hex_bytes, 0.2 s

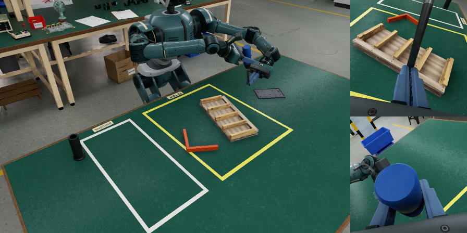R 333 498 1098, 88 41 23, 17 18 -97, 35. L 362 643 1136, -66 42 -62, -69 0 72, 1. Base. Camera 1535, -1 60 80, 100 1 0

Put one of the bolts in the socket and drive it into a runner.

800800800800800800FC88018008008007F17FEDF3800800800
